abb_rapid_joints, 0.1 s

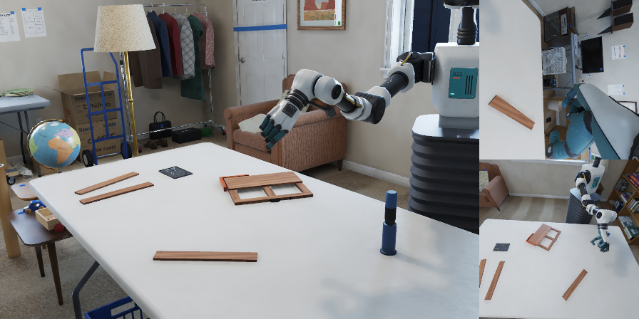R joints 69 18 48 -4 -67 -36, 699 -502 326, 10 -58 -81, 99 17 0, 30, tips 16 16 107, 16 78 107, 6 44 74, -10 40 66, -21 39 59. Torso joints 346. Base. Camera 1923 -37 692, -87 -40 -29, -40 91 -4
MoveAbsJ [68.7,18.5,48.3,-4.0,-67.3,-36.1], vmax, fine, tool0;
g_MoveTo 30.0;
Set_thumb [16.3,15.7,107.0];
Set_index [16.1,77.9,107.0];
Set_middle [6.5,43.5,74.0];
Set_ring [-10.0,40.5,65.7];
Set_little [-20.9,39.2,59.2];
Set_torso [345.9];
Set_base [0.0,0.0,0.0];

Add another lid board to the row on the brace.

MoveAbsJ [69.2,18.0,47.3,-4.6,-66.9,-36.0], vmax, fine, tool0;
Set_thumb [16.3,15.4,106.8];
Set_index [16.1,78.0,107.0];
Set_middle [6.5,43.5,74.1];
Set_ring [-10.1,40.3,64.9];
Set_little [-21.5,39.3,58.8];
Set_base [14.9,9.9,-0.1];
